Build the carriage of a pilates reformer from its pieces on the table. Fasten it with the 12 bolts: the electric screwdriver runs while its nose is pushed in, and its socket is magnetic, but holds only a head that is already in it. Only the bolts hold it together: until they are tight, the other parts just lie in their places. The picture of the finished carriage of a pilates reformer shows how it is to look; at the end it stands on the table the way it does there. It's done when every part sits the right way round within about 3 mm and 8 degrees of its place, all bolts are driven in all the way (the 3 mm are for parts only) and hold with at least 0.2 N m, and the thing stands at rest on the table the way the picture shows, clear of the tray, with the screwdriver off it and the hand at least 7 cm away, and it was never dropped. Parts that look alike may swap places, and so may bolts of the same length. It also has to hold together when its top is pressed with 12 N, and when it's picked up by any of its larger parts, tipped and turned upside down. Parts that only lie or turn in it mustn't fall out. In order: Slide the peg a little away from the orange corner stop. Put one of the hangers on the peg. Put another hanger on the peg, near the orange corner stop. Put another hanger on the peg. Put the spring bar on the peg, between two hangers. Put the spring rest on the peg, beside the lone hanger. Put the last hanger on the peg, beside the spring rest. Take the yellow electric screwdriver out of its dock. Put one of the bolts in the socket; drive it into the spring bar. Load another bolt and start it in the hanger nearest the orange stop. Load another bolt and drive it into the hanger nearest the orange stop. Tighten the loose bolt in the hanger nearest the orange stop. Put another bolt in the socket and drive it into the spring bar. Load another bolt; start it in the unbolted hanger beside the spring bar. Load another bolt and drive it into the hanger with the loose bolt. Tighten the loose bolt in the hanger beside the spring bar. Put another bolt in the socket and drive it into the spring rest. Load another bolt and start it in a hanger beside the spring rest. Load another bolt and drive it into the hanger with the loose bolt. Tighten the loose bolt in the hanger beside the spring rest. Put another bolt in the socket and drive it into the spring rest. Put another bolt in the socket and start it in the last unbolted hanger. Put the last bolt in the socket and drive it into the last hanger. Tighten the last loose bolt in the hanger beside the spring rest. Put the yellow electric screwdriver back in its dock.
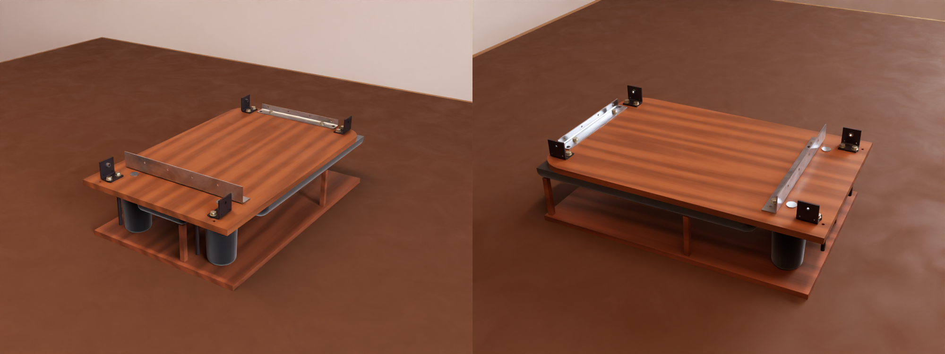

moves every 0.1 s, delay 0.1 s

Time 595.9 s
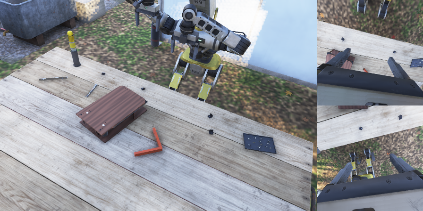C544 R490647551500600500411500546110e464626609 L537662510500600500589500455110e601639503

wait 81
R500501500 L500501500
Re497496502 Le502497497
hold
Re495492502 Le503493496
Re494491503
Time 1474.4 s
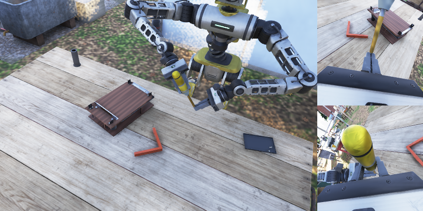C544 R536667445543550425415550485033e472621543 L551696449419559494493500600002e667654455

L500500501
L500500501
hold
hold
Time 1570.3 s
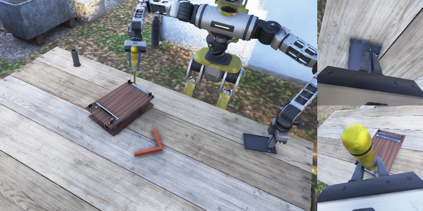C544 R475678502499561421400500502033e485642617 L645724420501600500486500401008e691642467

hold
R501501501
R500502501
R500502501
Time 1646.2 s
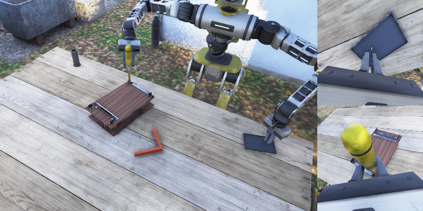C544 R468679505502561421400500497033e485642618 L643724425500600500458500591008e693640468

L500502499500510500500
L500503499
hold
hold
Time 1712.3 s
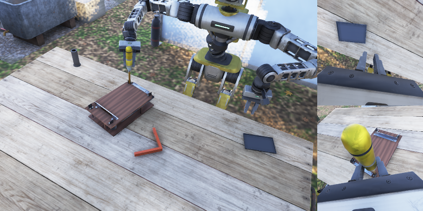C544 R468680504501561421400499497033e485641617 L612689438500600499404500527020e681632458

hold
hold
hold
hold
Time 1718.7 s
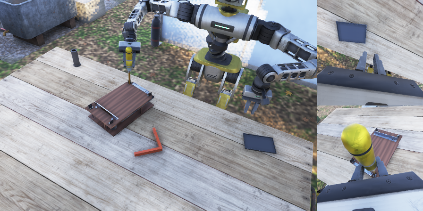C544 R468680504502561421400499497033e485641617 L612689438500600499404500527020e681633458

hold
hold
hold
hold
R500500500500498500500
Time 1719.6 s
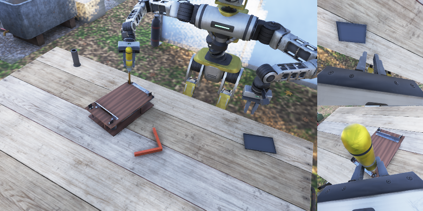C544 R468680504506561421400499491033e484641617 L612689438500600499404500527020e681633458

R500497500
hold
R500496499500500500500
R500495500
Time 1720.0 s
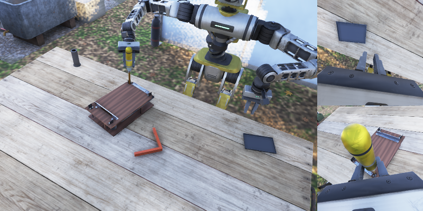C544 R468680504506562421400499491033e484641617 L611689438500600499404500527020e681633458

hold
R500498500
hold
hold
hold
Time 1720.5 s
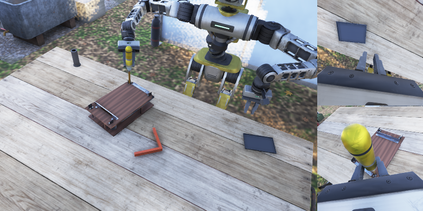C544 R468679504506561421400499491033e484641617 L612689438500600499404500527020e681633458

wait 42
R500497501
R500494501
R500491500
R501490500
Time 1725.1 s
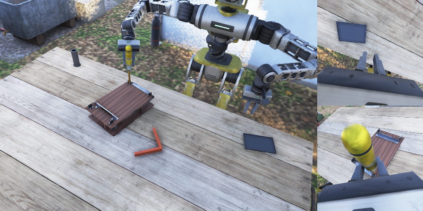C544 R468677504506561421400499491033e485641617 L612689438500600499404500527020e681633458

R501489500
R501489501
R501491500
R500492500
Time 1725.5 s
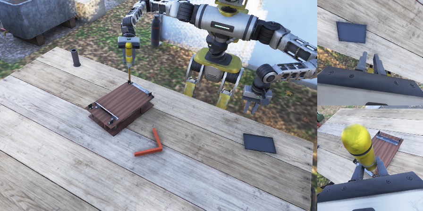C544 R468673504506561421400499492033e485641617 L612689438500600499404500527020e681633458

R492493505501503499500
R482493512501506499500
R471490521502510500500e509507508
R462487528503513500500
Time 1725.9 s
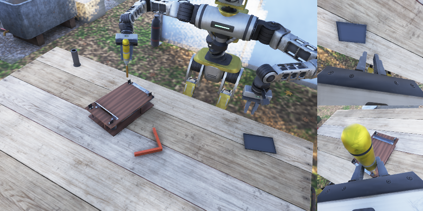C544 R461670509500563422400500500033e487642619 L612689438500600499404500527020e681633458

R458487531503514499500
R458490531503515499500e507503506
R457489531502515500500
R456486530502515500500
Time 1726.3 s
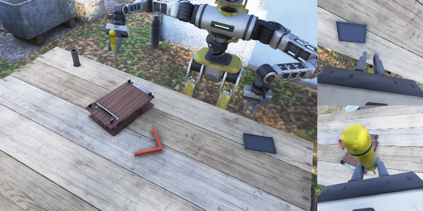C544 R442665523484566427402500522033e490644622 L612689438500600499404500527020e681632458

R456487531502515500500e500499500
R455489532501515501500
R455491531500516501500
R457492530501516501500
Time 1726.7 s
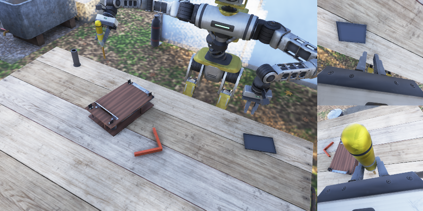C544 R423660537467567434410500544033e490643622 L612689438500600499404500527020e681632458

R457494529500515501500e495498496
R457498530500515501500
R457500531499516502500
R458501532499516502500
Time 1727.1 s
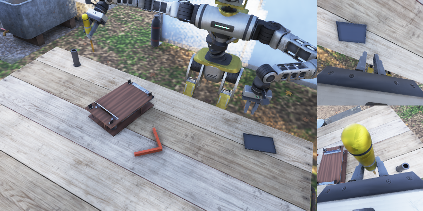C544 R403659550452567443423499564033e487641620 L611689438500600499404500527020e681633458

R460501532499515502500e494499494
R461502532498515503500
R459503531498516503500
R457503531498515503500
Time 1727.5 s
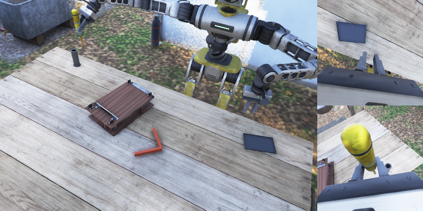C544 R388661562440564452437499578033e485640618 L611689438500600499404500527020e681633458

R463505526498512503500
R472507520498510503500
R485506510499506502500
R495506502
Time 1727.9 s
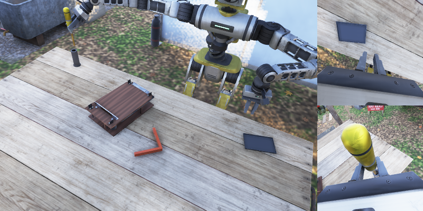C544 R373664573430561462452500588033e480637612 L611689438500600499404500527020e681633458

hold
hold
hold
hold
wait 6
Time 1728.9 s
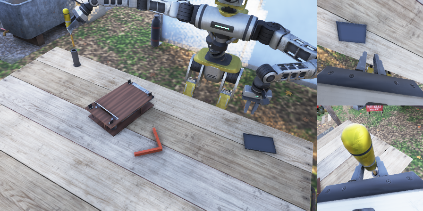C544 R373665573430561462452500588033e480637612 L611689438500600499404500527020e681633458

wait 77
R500500500
R500503500500501500500
R499507499500502501500
R500513499500503501500
R500519499500504500500
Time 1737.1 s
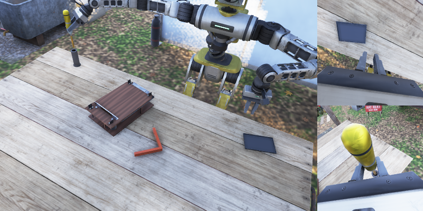C544 R372669572429560464455500589033e480637612 L612689438500600499404500527020e681633458

R500523500500504500500
R500525500500504500500
R500526501500505500500
R500526501500505500500e498502497
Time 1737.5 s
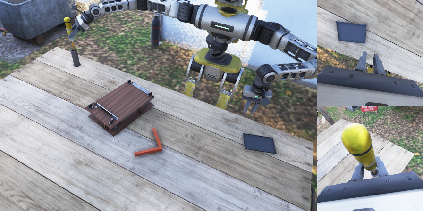C544 R372680572427560469461500592033e480637612 L611689438500600499404500527020e681633458

R500526501500505500500
R500525501500504500500
R500522501500503500500
R500517501500503500500
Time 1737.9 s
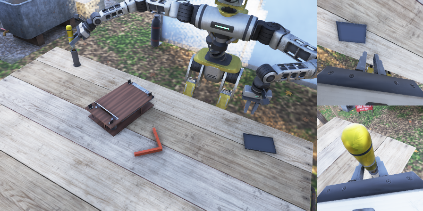C544 R372691573425560473467500594033e478637609 L611689438500600499404500527020e681633458

R500511500
R500506500e496495494
R500505500
R500504499
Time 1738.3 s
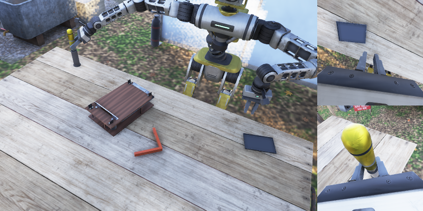C544 R372695572425560475468500595033e477635607 L612688438500600499404500527020e681632458

R500506500
R500504500
R500503500
R500502499
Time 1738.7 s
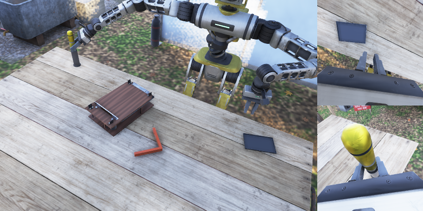C544 R372698572425561475468500595033e476635605 L612689438500600499404500527020e681632458

hold
hold
hold
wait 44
R500501499500500500514
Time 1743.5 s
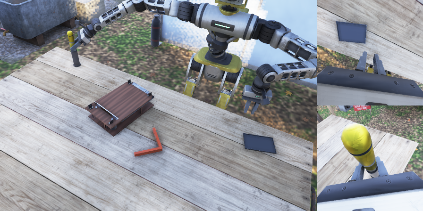C544 R372698572424561475468499595033e476635605 L612689438500600499404500527020e681632458

R500501499500500500507
hold
hold
R501501500500500500514
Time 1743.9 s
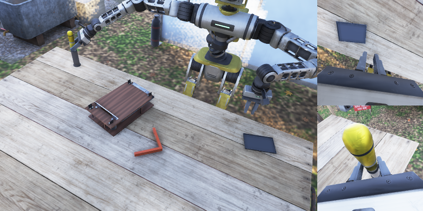C544 R372698572424560475468499595040e476634605 L612689438500600499404500527020e681632458

hold
R500500500
hold
hold
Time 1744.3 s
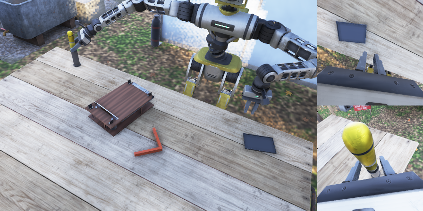C544 R372698572424561475468499595054e476634605 L612689438500600499404500527020e681632458

hold
R501500501
R507500502
R513500504e509500515
R518499506
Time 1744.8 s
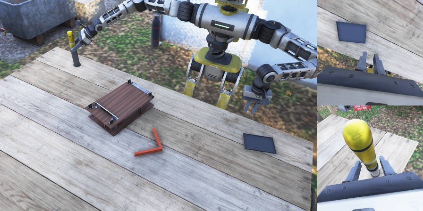C544 R375698573424561475468499595054e478635608 L612689438500600499404500527020e681632458

R522497507
R524497509
R524496508
R522497506
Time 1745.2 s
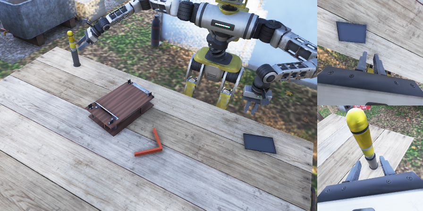C544 R385697577424560475468499595054e487638620 L612689438500600499404500527020e681631458

R517499505
R509500503
hold
hold
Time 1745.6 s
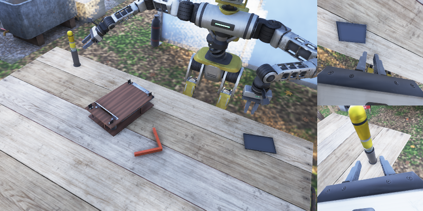C544 R389696578424560475468499595054e491639623 L612689438500600499404500527020e681631458

hold
R501500500
hold
hold
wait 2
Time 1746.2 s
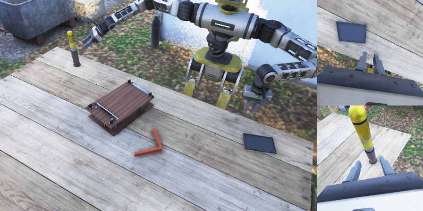C544 R389696578424560475468499595054e491639624 L612689438500600499404500527020e681631458

hold
hold
hold
hold
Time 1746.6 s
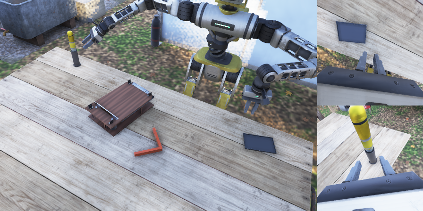C544 R389696578424560475468499595054e491639624 L612689438500600499404500527020e681631458

hold
hold
hold
hold
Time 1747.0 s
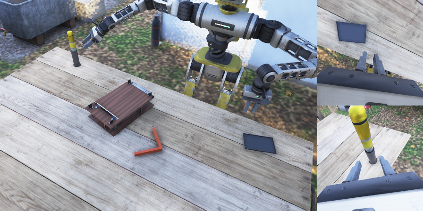C544 R389696578424560475468499595054e491639624 L612689438500600499404500527020e681631458

done
